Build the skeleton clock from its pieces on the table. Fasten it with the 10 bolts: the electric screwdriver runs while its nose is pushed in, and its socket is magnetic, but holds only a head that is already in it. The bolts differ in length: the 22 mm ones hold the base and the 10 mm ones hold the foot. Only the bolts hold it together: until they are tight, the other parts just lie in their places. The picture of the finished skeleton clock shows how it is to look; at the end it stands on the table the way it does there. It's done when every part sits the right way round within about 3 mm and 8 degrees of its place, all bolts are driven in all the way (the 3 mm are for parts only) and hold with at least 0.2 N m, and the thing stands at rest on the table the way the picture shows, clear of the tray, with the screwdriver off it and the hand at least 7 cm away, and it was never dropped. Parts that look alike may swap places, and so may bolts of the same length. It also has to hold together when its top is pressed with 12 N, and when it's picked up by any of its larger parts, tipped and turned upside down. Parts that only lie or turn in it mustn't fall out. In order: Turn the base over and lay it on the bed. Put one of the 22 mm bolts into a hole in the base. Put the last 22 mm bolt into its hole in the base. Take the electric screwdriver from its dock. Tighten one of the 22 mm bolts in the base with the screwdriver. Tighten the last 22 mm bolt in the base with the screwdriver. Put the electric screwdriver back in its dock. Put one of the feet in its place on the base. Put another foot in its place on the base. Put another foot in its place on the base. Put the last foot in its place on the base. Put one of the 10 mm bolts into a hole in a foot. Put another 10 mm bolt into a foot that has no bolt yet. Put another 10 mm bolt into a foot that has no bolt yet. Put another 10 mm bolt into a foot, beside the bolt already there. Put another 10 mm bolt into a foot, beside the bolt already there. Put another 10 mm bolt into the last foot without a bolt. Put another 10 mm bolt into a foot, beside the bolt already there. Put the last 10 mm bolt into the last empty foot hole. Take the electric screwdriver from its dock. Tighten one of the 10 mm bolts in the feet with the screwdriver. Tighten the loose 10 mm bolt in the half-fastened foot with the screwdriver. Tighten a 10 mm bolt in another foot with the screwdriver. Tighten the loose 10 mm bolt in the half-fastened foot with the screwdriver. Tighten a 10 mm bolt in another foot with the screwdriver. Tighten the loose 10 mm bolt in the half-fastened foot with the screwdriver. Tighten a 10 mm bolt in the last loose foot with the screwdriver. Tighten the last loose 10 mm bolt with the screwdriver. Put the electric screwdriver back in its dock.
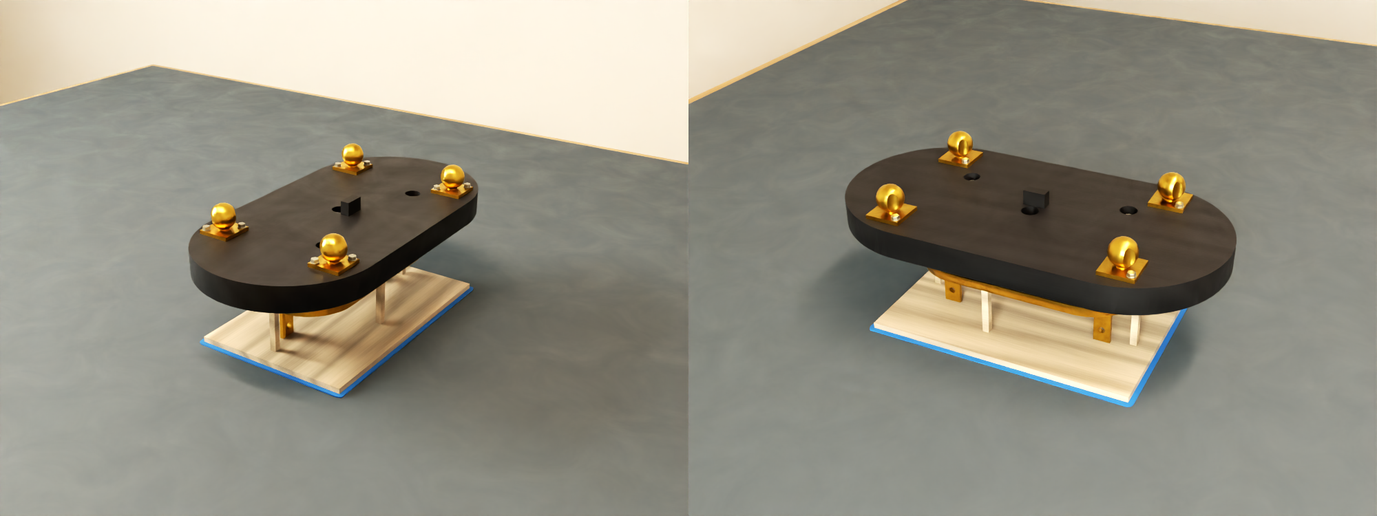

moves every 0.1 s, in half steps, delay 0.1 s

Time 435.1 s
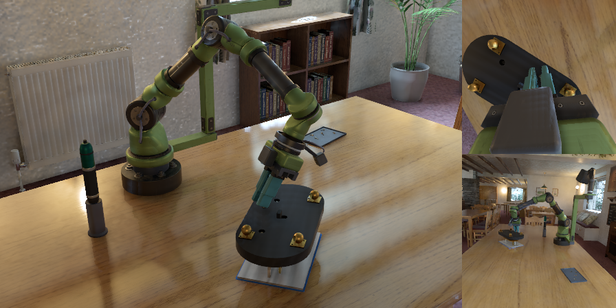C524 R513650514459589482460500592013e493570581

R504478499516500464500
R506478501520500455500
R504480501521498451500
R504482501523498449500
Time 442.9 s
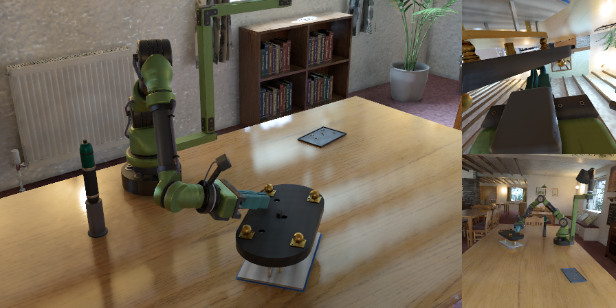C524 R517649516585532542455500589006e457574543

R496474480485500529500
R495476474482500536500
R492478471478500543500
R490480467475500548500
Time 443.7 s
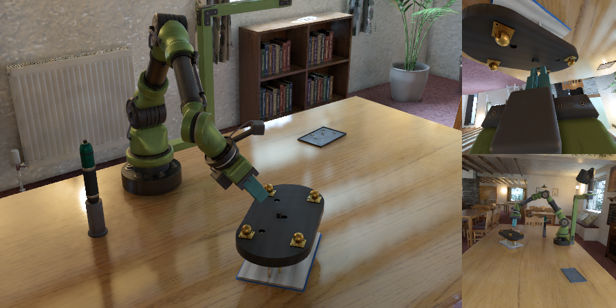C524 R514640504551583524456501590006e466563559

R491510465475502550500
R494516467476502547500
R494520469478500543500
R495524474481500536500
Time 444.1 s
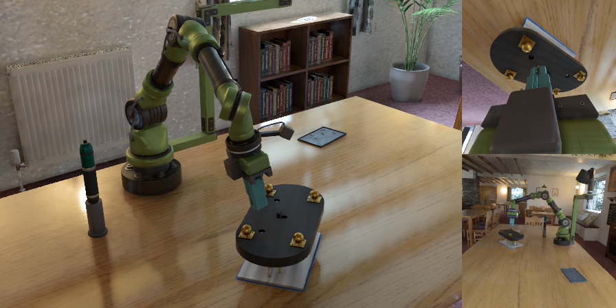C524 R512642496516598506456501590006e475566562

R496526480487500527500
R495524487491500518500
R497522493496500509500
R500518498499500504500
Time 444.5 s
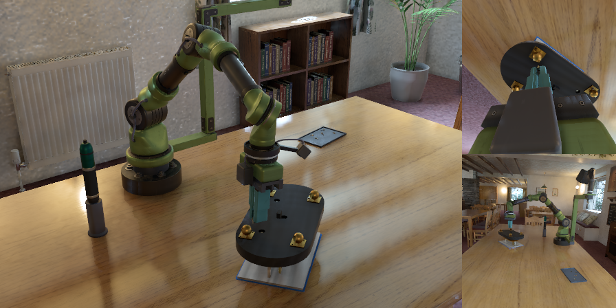C524 R511647491494600495456502590006e483571562

R500514500
R500510500
R498506502
hold
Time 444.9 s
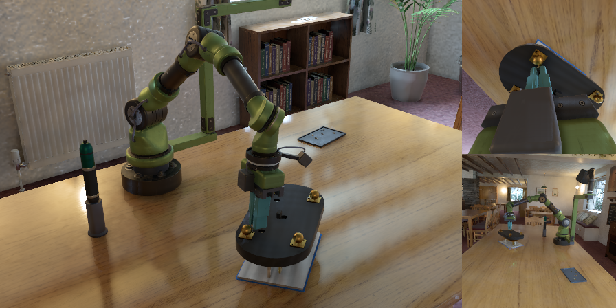C524 R511650491492600495456502590006e484572562

hold
R502500500
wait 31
R500502500
R500504500
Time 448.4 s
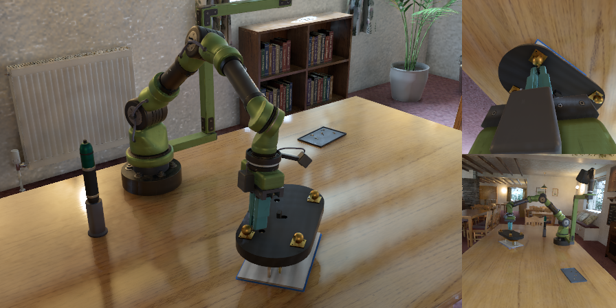C524 R511650491493600495456501590006e484572562

R500506502
R498506502
R498506502
R500504502
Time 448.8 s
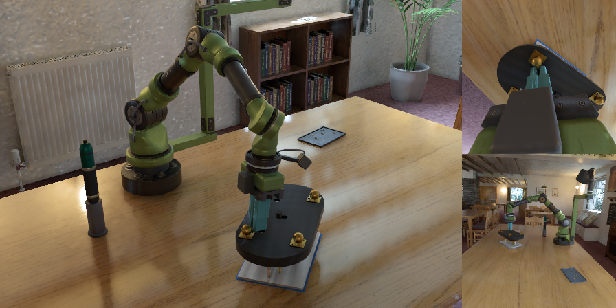C524 R511651491493600495456501590006e484572562

hold
R500502500
hold
hold
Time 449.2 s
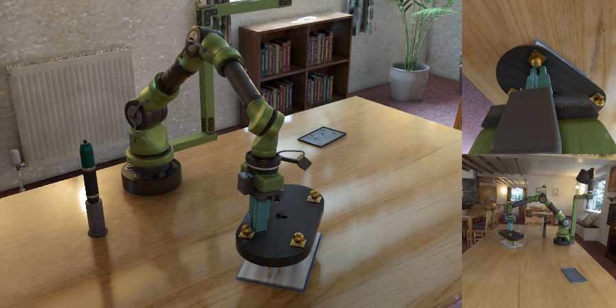C524 R511652491493600495456502590006e484572562

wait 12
R500502500
R500504500
hold
hold
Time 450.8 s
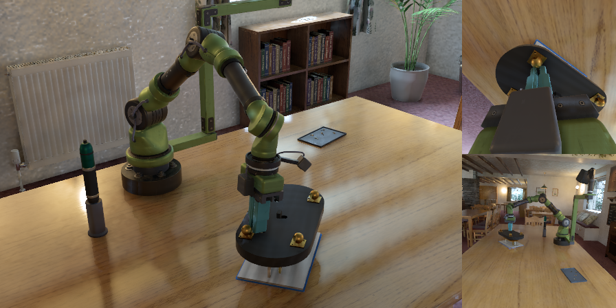C524 R511653491493600495456501590006e485573562

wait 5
R498502500
R498504500500500498514
R500502500500500498506
R500500500500500500500
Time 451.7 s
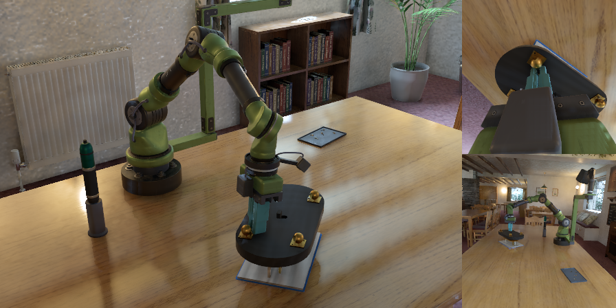C524 R511653491493600495456502590006e484572562

hold
hold
hold
hold
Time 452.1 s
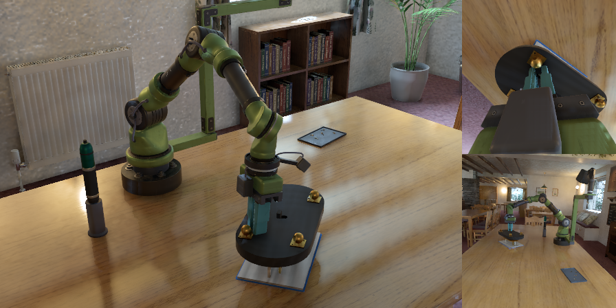C524 R511653491493600495456502590012e484572562

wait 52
R500498500
R502494500
R502488500
R502484502
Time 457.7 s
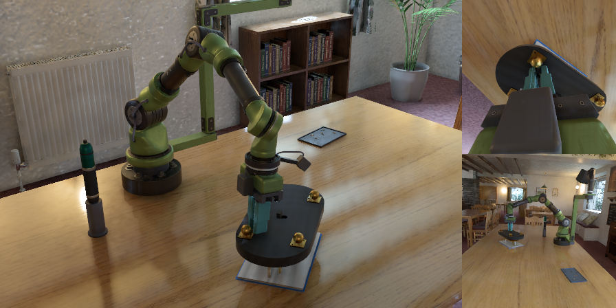C524 R511652491493600495456502590012e484572562

R505480513500496498500
R509478527502494498518
R513476544505490495500
R516478560506486491500
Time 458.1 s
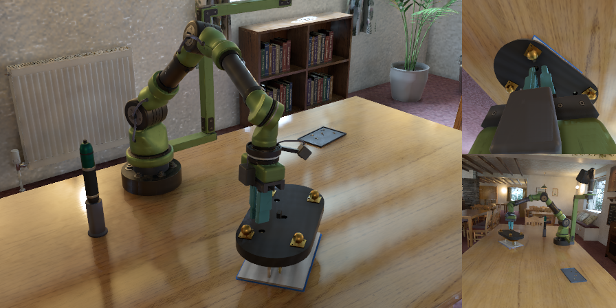C524 R512648495495600495453502588012e483570564

R523480579508482488500
R528482592508478488500
R530484602510476488500
R530486604512474488500
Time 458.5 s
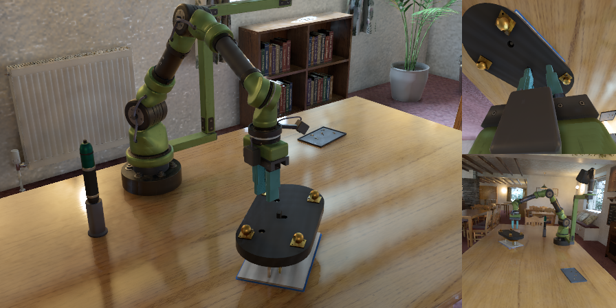C524 R518643514504600500440502580030e477561574

R533490606514474487500
R532492604514476487500
R530494604514476489500
R530498604514474489500
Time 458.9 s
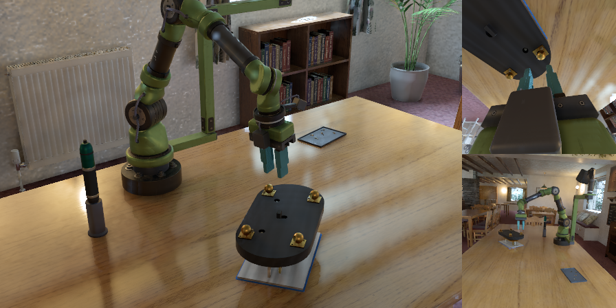C524 R525641537513599511426502567030e470555582

R530502602514474489500
R530506602515476491500
R530508602515476491500
R530508602517474491500
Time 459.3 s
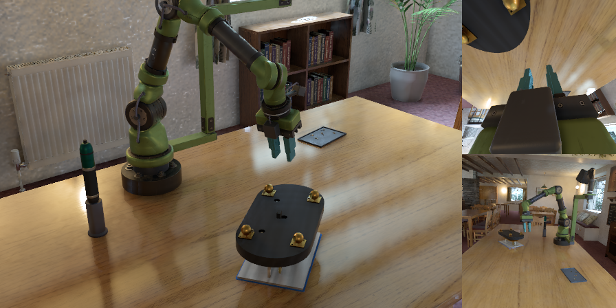C524 R531642560516596524415501552030e466553587

R528510605517474493500
R529510608517476495500
R531510606517476495500
R532512604517474495500
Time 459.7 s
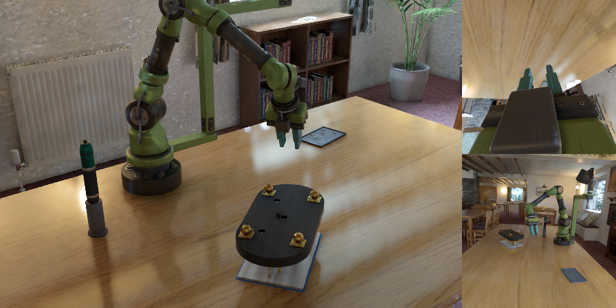C524 R538644583515591539406501535030e468553589

R532514602517474495500
R529514600518476497500
R531516600516476497500
R533518599516476497500
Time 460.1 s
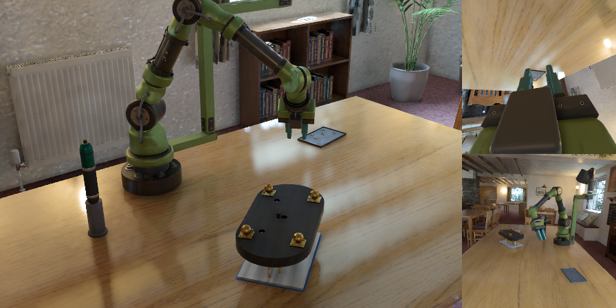C524 R545647606508585553401500516030e475556590

R531520600518478499500
R529522598518478499500
R529524598516476499500
R527526597516476501500
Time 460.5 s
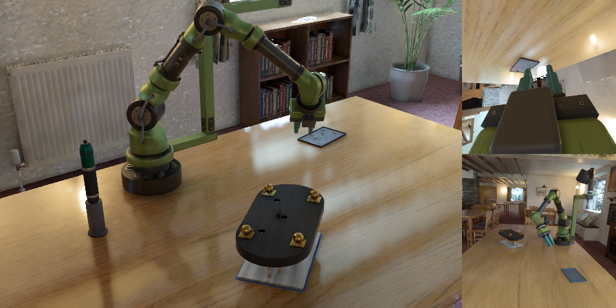C524 R551652628498577564400500498030e487563591

R526530595516478501500
R528532594516478501500e561562529
R528534594515478503500
R526536593515478503500e558580526
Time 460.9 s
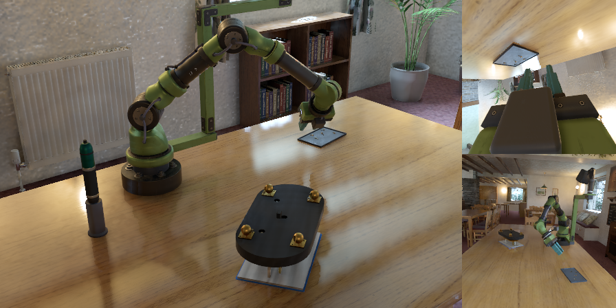C524 R557659649485569571402499479030e500575596

R526538591515480503500e556592518
R526538585513480504500e552604518
R522534571511484504500e540600519
R515530556511488502500e528588519
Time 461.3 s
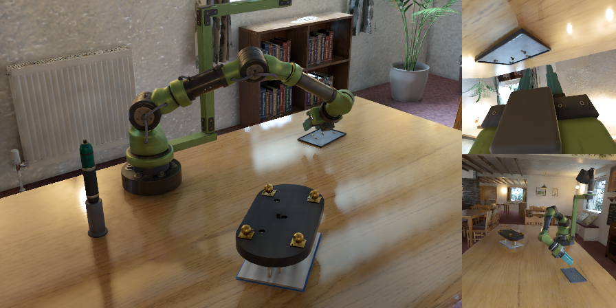C524 R563667669471560574407499464030e513596602

R512522540506492501500
R509514525504494501500e509548515
R505506513
hold
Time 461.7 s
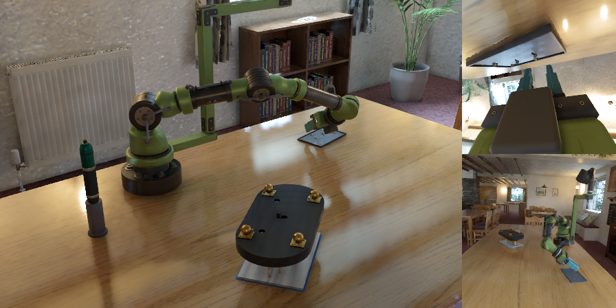C524 R565671677465556575409500458030e517611606

R502500500
hold
hold
hold
hold
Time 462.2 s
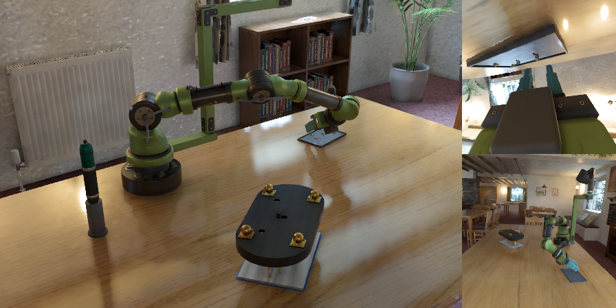C524 R565671677465556575409500458030e517613606

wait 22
R500500500500500500481
hold
hold
hold
hold
hold
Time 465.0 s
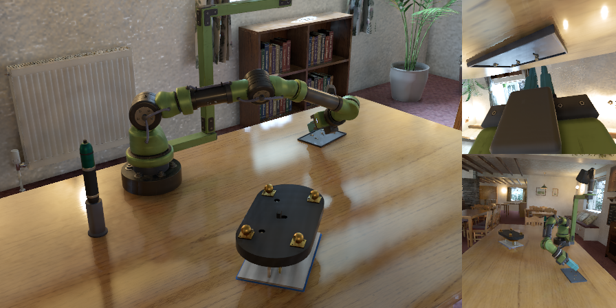C524 R565671677465556575409500458011e517613606

R500502500
R498506502500498500500
R498510502500494500500e503522504
R498516502500492500500
R498516502500494500500
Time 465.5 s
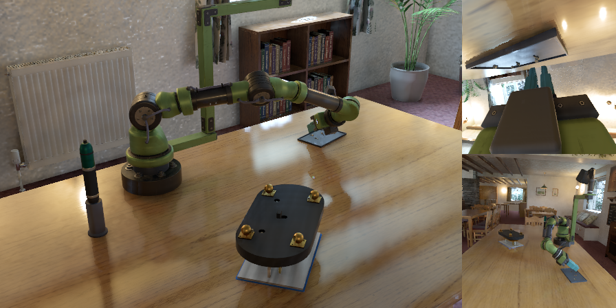C524 R565672677464556574410500456011e517615607

R498514502500496500500
R500508500
R498506500
hold
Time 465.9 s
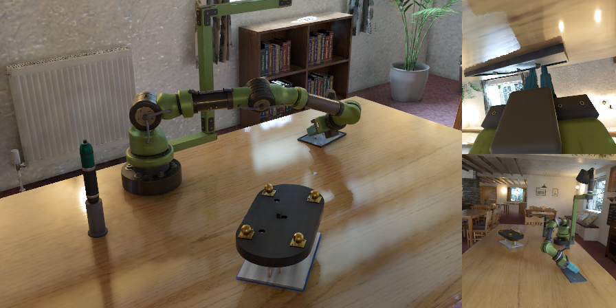C524 R565675677461556573412500453011e518619609

R500500500500500500489
hold
hold
hold
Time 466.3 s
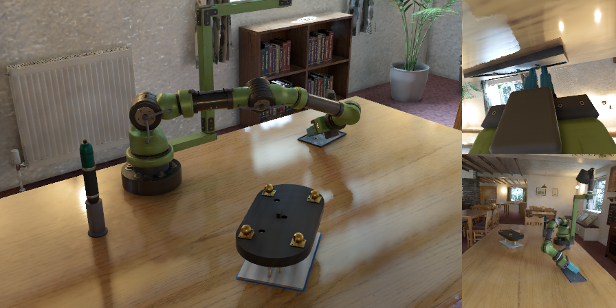C524 R565676677461556573412500453009e518619609

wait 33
R500498500
R500494500
R500488498
R498480492500502500500
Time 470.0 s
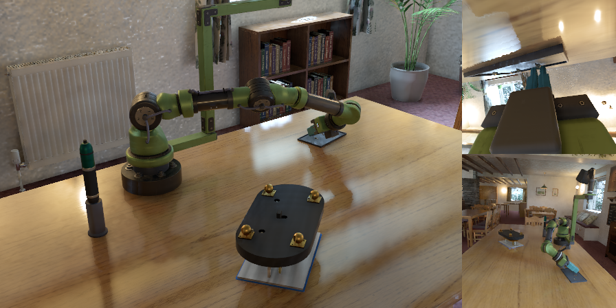C524 R565675677461556573412500453006e518619609

R497468482500506500500
R492458471500510500500
R488448458500516500500e482416430
R485442444500520500500
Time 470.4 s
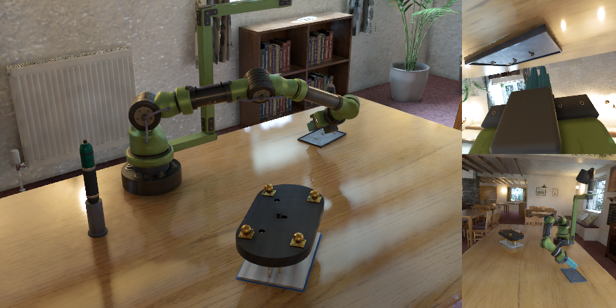C524 R564668674465557575410500457006e517609603

R481440432500522500500
R477440425500524502500
R476442419500526502500
R474446415500528500500
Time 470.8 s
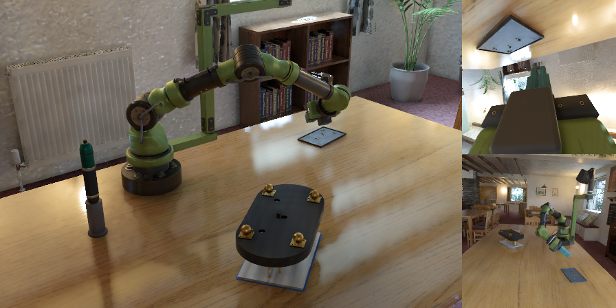C524 R560655659479556580403500474006e508589586

R474452415500528500500
R476454415500528502500
R475456413500528502500
R475458411500530500500
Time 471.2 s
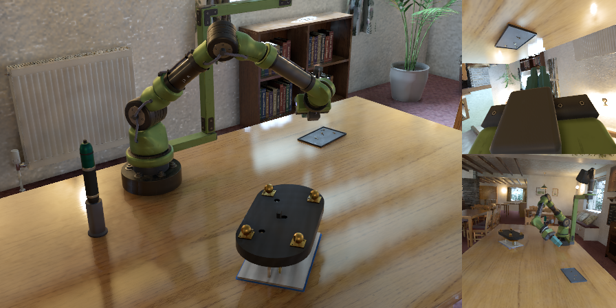C524 R554644641497556583400500496006e492572574

R472462410500530500500
R472468408500530500500
R474472407500532502500
R474474407500532502500
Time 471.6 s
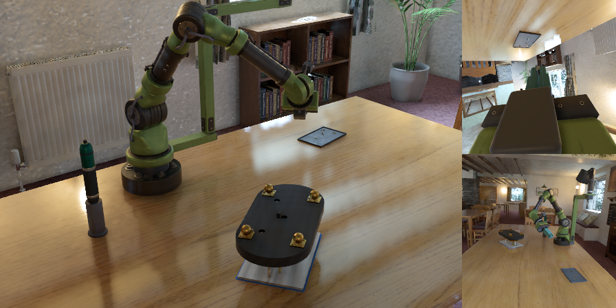C524 R548636620517557581402501520006e474560572

R471478404500532500500
R471482402500532500500
R471484402500534500500
R473484401500534500500
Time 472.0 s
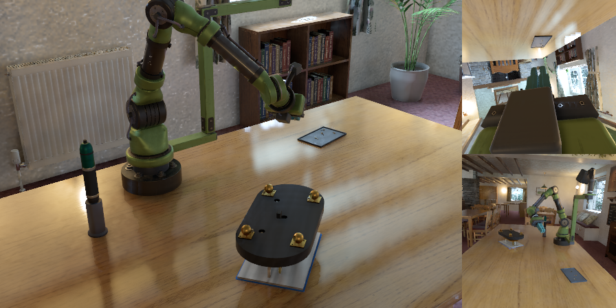C524 R542631599536557574410500544006e460554575

R473488399500534500500
R472494397500534500500
R472498397500534500500
R470502398500536502500
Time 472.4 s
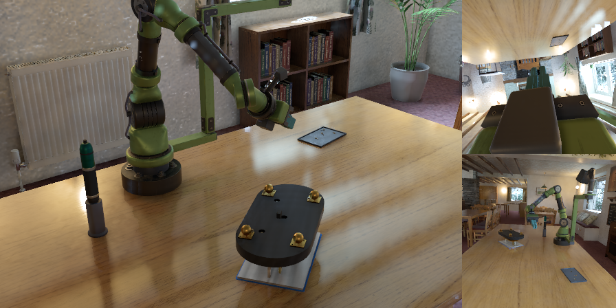C524 R535629577555557562425500566006e453551578

R470508396500536500500
R470516396498536500500
R472522397498534500500
R473526399500534500500
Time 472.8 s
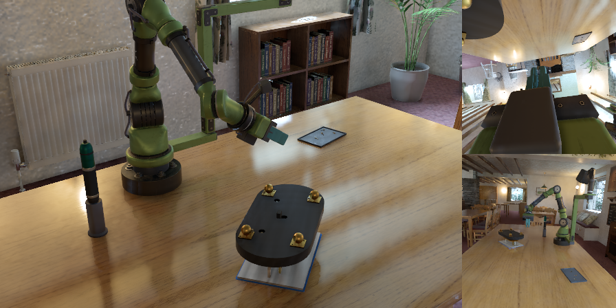C524 R529630554569557545446500584006e449551576

R471532402500534500500
R471538404500534500500
R472542410500532500500
R476544419498528502500
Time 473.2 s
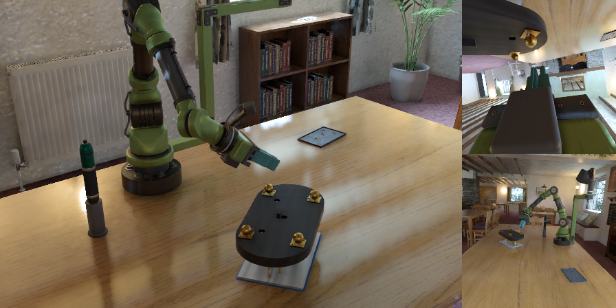C524 R523637532578556526469500595006e448554568

R482542438498522502500
R485538456498518500500
R491532473500512500500
R495526487
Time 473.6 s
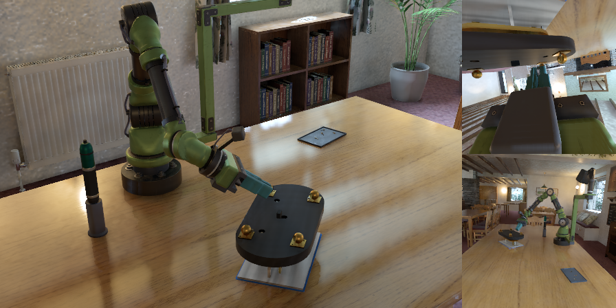C524 R518646518581557512486500599006e448558560

R499518494
R502512498
hold
R500502502500500500514
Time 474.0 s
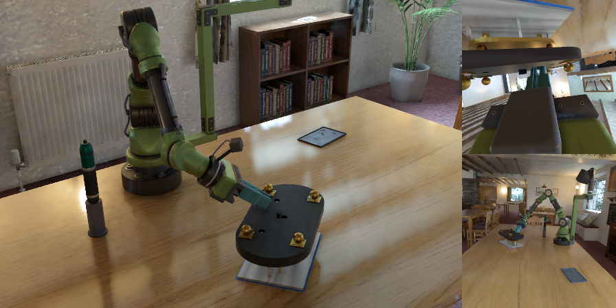C524 R518651516581557510488500599006e448560557

R500500502500500500507
hold
R500500500
hold
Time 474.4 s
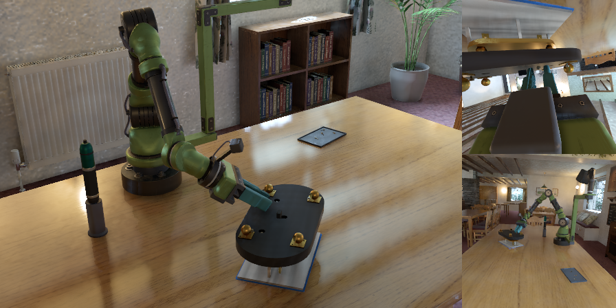C524 R518651516581557510488500599020e448560557

hold
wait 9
R500498500
R500494498
R500488498499498496500
